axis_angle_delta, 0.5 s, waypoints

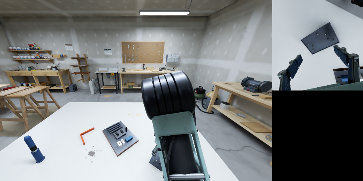R 459 -34 93, 28 -1 -96, -59 78 -18, 110. Base. Camera 13 135 721, 93 0 -37, 0 -100 0

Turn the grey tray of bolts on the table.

position: -0.5 -0.2 -1.3; rotation: 0.22 0.17 -0.96 33.7
base: 0.0 0.0 0.0
